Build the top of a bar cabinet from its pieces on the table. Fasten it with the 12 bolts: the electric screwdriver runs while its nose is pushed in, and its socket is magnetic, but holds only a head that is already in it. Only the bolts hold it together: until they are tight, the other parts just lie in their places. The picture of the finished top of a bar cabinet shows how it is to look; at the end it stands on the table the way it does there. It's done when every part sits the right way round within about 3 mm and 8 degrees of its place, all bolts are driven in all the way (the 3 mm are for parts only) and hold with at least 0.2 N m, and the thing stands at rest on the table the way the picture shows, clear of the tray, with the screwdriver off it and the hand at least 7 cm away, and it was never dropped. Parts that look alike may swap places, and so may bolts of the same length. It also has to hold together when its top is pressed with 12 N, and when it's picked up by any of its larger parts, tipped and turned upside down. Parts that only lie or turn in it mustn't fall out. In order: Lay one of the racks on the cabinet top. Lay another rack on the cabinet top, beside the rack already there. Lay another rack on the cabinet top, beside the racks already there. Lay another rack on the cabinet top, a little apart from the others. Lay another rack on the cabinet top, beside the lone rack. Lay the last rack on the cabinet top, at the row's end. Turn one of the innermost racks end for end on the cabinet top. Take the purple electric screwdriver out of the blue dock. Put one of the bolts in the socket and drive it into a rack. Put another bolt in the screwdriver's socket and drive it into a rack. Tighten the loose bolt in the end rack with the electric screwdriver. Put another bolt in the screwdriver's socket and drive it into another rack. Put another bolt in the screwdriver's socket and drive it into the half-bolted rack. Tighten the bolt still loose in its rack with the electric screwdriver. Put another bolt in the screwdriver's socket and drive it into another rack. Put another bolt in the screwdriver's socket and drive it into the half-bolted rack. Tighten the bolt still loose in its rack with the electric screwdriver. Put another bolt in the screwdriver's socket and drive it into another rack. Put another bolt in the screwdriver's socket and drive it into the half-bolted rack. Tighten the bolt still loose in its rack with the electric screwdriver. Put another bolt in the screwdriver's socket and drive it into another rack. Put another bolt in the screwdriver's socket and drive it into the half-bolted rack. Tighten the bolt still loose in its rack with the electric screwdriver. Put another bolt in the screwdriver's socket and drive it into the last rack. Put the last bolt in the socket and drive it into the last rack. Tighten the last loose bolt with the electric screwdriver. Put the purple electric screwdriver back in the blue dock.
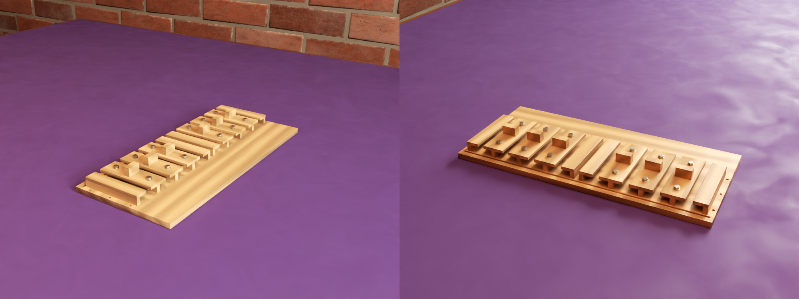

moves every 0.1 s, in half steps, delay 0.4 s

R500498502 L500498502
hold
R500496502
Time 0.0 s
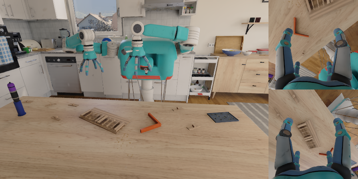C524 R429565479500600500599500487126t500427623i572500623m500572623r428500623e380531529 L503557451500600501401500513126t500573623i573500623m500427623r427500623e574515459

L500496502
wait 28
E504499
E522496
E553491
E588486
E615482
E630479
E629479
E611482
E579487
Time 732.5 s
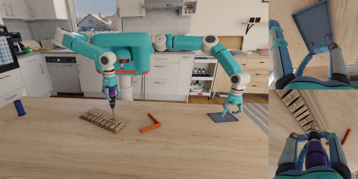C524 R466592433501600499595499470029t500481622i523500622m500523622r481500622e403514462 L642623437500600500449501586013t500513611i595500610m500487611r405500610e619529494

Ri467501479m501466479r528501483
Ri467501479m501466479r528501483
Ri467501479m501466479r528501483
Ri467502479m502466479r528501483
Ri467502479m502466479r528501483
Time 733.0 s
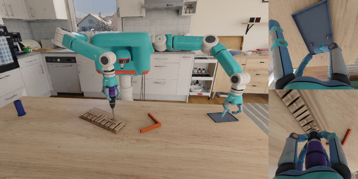C524 R466592433501600499595499470029t500481622i523500622m500523622r481500622e403514462 L642623437500600500449501586013t500513611i595500610m500487611r405500610e619529494

Ri467502479m502466479r528502483
Ri467502479m502466479r528502483
Ri467502479m502466479r528502483
Ri467502479m502466479r528502483
Ri467502479m502466479r528502483
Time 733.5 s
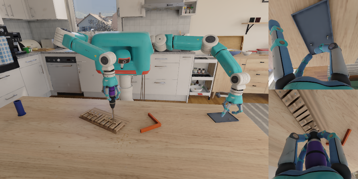C524 R466592433501600499595499470029t500481622i523500622m500523622r481500622e403514462 L642623437500600500449501586013t500513611i595500610m500487611r405500610e619529494

Ri467503479m503466479r528502484
Ri467503479m503466479r527503484
Rt501519490i467503479m503466479r527503484
Rt501519490i467503479m503466479r527503484
Rt501519490i467503479m503466479r527503484
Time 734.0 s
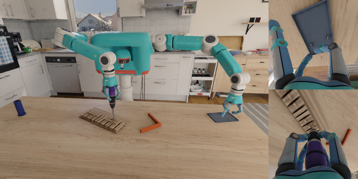C524 R466592433501600499595499470029t500481622i523500622m500523622r481500622e403514462 L642623437500600500449501586013t500513611i595500610m500487611r405500610e619529494

R499500502500498500500t501519490i467503479m503466478r527503484
R499498502500494500500t501519490i467503479m503466478r527503484
R492498506498492493500t501519490i467503478m503466478r527503484
R481498509496492486500t501519490i467503478m503466478r527503484
R468500509494496479500t501519490i467503478m503466478r527503484
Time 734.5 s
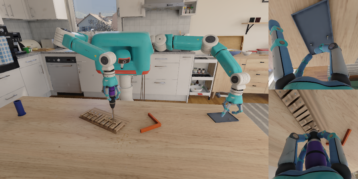C524 R466592433501600499595499470029t500481622i523500622m500523622r481500622e403514462 L642623437500600500449501586013t500513611i595500610m500487611r405500610e619529494

R461502512491498474500t501519490i467503479m503466478r527503484
R459504513490500470500t501519490i467504479m503466478r526503484e410508522
R458508515490500470500t501519490i467504479m503466478r526504484
R458510515492500471500i467504478m504466478r526504484
R460512515492500471500t501518491i467504479m504466478r526504485
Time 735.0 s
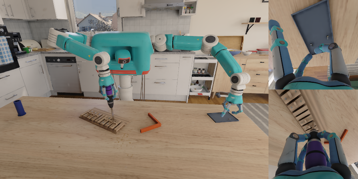C524 R461592435512599496596487475029t500481622i523500622m500523622r481500622e394514463 L642623437500600500449501586013t500513611i595500610m500487611r405500610e619529494

R463512512490500472500t501518491i467504479m504466478r526504485
R465514513490500472500t501518491i467504479m504466478r526504485
R472512509492500477500t501518491i467504479m504466478r526504485
R481508507495500482500t501518491i467504479m504466478r526504485
R493504504t501518491i467504479m504466478r526504485
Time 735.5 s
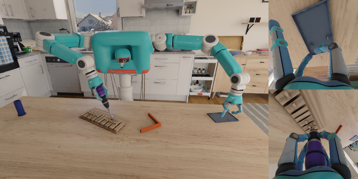C524 R451594438538591487589460477029t500481622i523500622m500523622r480500622e371519471 L642623437500600500449500586013t500513611i595500610m500487611r405500610e619529494

Rt501518491i467504479m504466478r526504485
Rt501518491i467504479m504466478r526504485
R502496501t501518491i467504479m504466478r525504485
Rt501518491i467504479m504466478r525504485
Rt501518491i467504479m504466478r525504486
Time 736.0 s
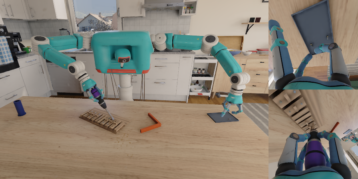C524 R446597440552584483581445480029t500481622i523500622m500523622r480500622e358525479 L642623437500600500449501586013t500513611i595500610m500487611r405500610e619529494

Rt501518491i467504479m504466478r525505486
Rt501518491i467504479m504466478r525505486
Rt501518491i467505479m504466478r525505486
Rt501518491i467505479m504466478r525505486
Rt501517491i467505478m505466478r525505486
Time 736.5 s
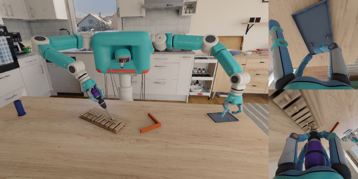C524 R446597440552584483581445480029t500481622i523500622m500523622r480500622e358525479 L642623437500600500449501586013t500513611i595500610m500487611r405500610e619529494

Rt501517491i467505478m505466478r525505486
Rt501517491i467505478m505466477r525505486
Rt501517491i467505478m505466477r525505486
Rt501517491i467505478m505466477r524505486
Rt501517491i467505478m505466478r524505486
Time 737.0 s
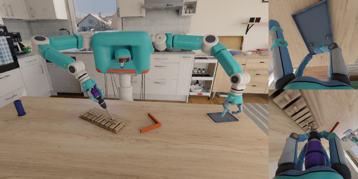C524 R446597440552584483581445480029t500481622i523500622m500523622r480500622e358525479 L642623437500600500449501586013t500513611i595500610m500487611r405500610e619529494

Rt501517491i467505478m505466478r524505486
Rt501517492i467505479m505466478r524505487
Rt501517492i467505479m505466478r524505487
Rt501517492i467505479m505466478r524505487
Rt501517492i467505478m505466478r524506487
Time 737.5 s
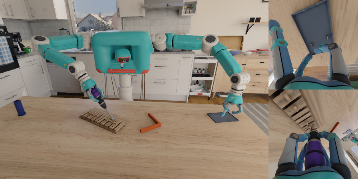C524 R446597440552584483581445480029t500481622i523500622m500523622r480500622e358525479 L642623437500600500449501586013t500513611i595500610m500487611r405500610e619529494

Rt501517492i467505478m505466478r524506487
Rt501517492i467505478m505466478r524506487
Rt501517492i467505478m505466478r524506487 L499498502500498500500
R500494500t501517492i467505478m505466478r524506487 L499498502500490500500
R498490501t501517492i467505478m505466478r524506487 L501498502500478500500
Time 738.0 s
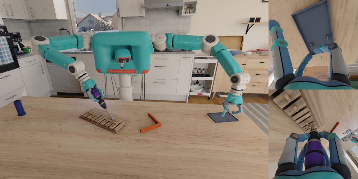C524 R446597440552584483581445480029t500480623i523500622m500523622r480500622e358525479 L642623437500600500449501586013t500513611i595500610m500487611r405500610e619529494

R493480504t501517492i467505478m506466478r523506487 L501496504500460500500
R493472502t501517492i466505478m506466478r523506487 L498496506500446500500
R498466493502500507500t501517492i467506478m506466478r524506487 L498496506500438500500
R511462478509500519500t501517492i467506478m506466478r523506487 L498496506498436499500
R531460459515502536500t501517492i467506478m506466478r523506487 L500496506498436499500
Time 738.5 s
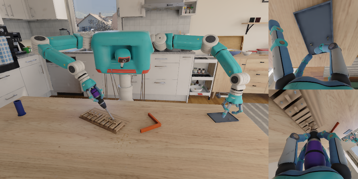C524 R445597440552584483581446480029t500480623i522500622m500523622r480500622e358524479 L642623437500600500439500579013t500513611i595500610m500487611r405500610e619529494

R547462447517504547500t501517491i466506477m506466477r523506487 L500498506500436500500
R557466440518506551500t501517491i466506477m506466477r523506487 L498498506499436502500
R557476442517506549500t501517491i466506477m506466478r523506487 L498498506499436502500
R544490457512504537500t501516491i466506477m506466478r523506487 L500496506500436500500
R526504476508502523500t501516491i466506477m506466478r523507487 L498496506500436500500
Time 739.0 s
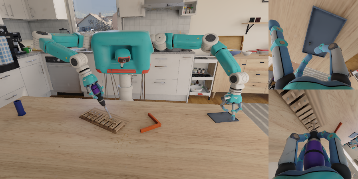C524 R448589434535593490590463475029t500480623i522500622m500523622r480500622e365517474 L642623439501600500406501533013t500513611i595500610m500487611r405500610e619527495

R507508490t501516492i466506477m506466478r523507487 L498494508500436500500
R501506498t501516492i467506477m506466478r523507487 L498494508500436500500
Rt501516492i467506477m506466478r523507487 L498496508500436500500
R501496502t501516492i467506477m506466478r523507487 L498496506500436500500
Rt501516492i467506478m506466478r523507487 L500496506500436500500
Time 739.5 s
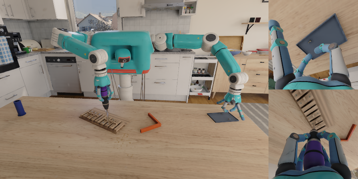C524 R458587422502600501595498470029t500480623i522500622m500523622r480500622e399514462 L641623440500600500403500474013t500513611i595500610m500487611r405500610e620526495

Rt501516492i467506478m506466478r523507487 L498496508500436500500
Rt501516492i466506477m506465477r523507487 L498498508500434500500e499490498
Rt501516492i466506477m506465477r523507487 L498498506500434500500
Rt501516492i467506477m506466477r523507487 L498496506500436500500
Rt501516492i468506478m506466478r524507487 L498498508500438500500
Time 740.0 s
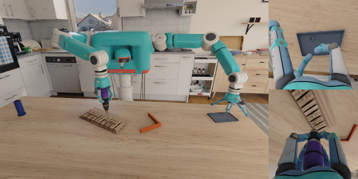C524 R458589422502600501595498470029t500480623i522500622m500523622r479500623e400515462 L641623441500600500435500424013t500513611i595500610m500487611r405500610e620525495

Rt501516492i468506478m506466477r524507487 L500494506498436499500
Rt501516492i467506478m506466477r523507487 L498496508500434500500
Rt501516492i467506477m506466477r523507487 L498496508500434500500
Rt501516492i467506477m506466477r523507487 L498496506500436500500
Rt501516492i467506478m506466478r523507487 L500496506500436500500
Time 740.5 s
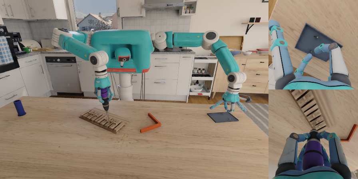C524 R458589422502600501595498470029t500480623i522500622m500522622r479500623e400514462 L641623443500600500489500401013t500513611i595500610m500487611r405500610e620523495

Rt501516492i467507478m506466478r523507487 L500496506500436500500
Rt501516492i467507478m506466478r523507487 L500496508500436500500
Rt501516492i467507477m506466477r523507487 L498496508500436500500
Rt501516492i467507477m506466477r523507487 L498496506500436500500
Rt501516492i467507478m506466478r523508487 L498498506500434500500
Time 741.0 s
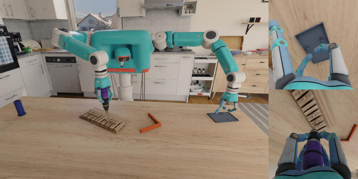C524 R458589422502600501595498470029t500480623i521500622m500522622r479500623e400514462 L640623444500600500548500412013t500513611i595500610m500487611r405500610e620522496

Rt501516492i468507478m506466478r523508487 L498498506500434500500
Rt501516492i467507478m506466477r523508487 L498496506500436500500
Rt501516492i467507477m506466477r523508487 L498496508500436500500
Rt501516492i467507477m506466477r523508487 L498496508500436500500
Rt501516492i467507478m506466478r523508487 L500496508500434500500
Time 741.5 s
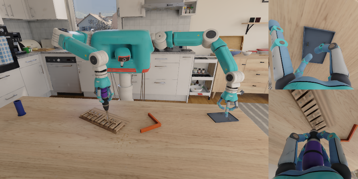C524 R458588422502600501595498470029t500480623i521500622m500522622r479500623e400514462 L640623446500600500589500455013t500513611i595500610m500487611r405500610e620521496

Rt501516492i468507478m506466478r523508487 L500496506500436500500
Rt501516492i467507478m506466478r523508487 L498496506500436500500
Rt501516492i467507477m507466477r523508487 L498496506500436500500
Rt501516492i467507477m507466477r523508487 L500496508500436500500
Rt501516492i467507478m507466477r523508487 L500498508500436500500
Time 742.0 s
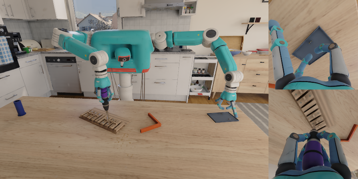C524 R458588422502600501595498470029t500480623i521500622m500522622r479500623e400514462 L639623447500600500599500513013t500513611i595500610m500487611r405500610e620520497

Rt501516492i468507478m507466477r523508487 L500498506500434500500e497492497
Rt501516492i468507478m507466478r523508487 L498496506500436500500
Rt501516492i467507478m507466478r523508487 L498494506500438500500
Rt501516492i467507477m507466477r523508487 L500496506500446500500
Rt501516492i467507477m507466477r523508487 L501498504500460500500
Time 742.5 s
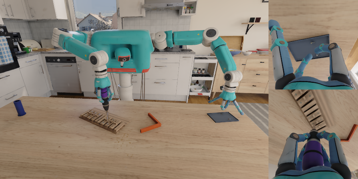C524 R458589422502600501595498470029t500480623i521500622m500522622r479500623e400514462 L639623448500600500575500567013t500513611i595500610m500487611r405500610e620519497

Rt501516492i468507478m507466477r523508487 L499498504500476500500
Rt502516492i468507478m507466477r523508487
Rt502516492i467507478m507466478r523508487 L499496502500498500500
Rt502515493i467507478m507466478r523508488
Rt502515493i467507478m507466478r523508488
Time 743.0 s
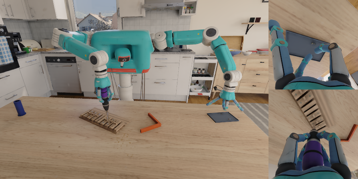C524 R458588422502600501595498470029t500480623i521500622m500522622r479500623e400515462 L639623449500600500536500593013t500513611i595500610m500487611r405500610e620518497

Rt502515492i467507478m507466477r523508487
Rt502516492i467507478m507466477r523508487
Rt502516492i467507478m507466477r523508487
Rt502516492i467507478m507466478r523508487
Rt502516492i467507478m507467478r523508487
Rt502516492i467507478m507466478r523509487
Rt502516492i467507478m507466477r523509487
